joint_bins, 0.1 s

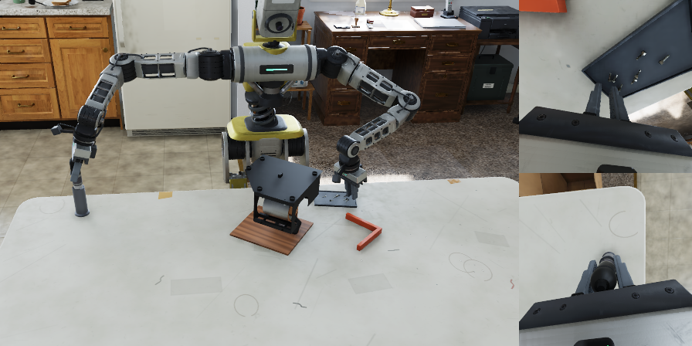R joints 98 100 -110 84 -110 71 -107, 294 -683 148, 4 -34 -94, -99 -13 1, 30. L joints 56 52 -88 113 -118 91 3, 326 246 26, -12 21 -97, -88 -48 0, 16. Torso joints 423. Base. Camera 1886 -377 1037, -85 16 -49, 17 99 3

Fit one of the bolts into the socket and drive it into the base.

128 128 128 128 128 128 128 0 128 127 128 126 128 128 127 36 128 128 128 128
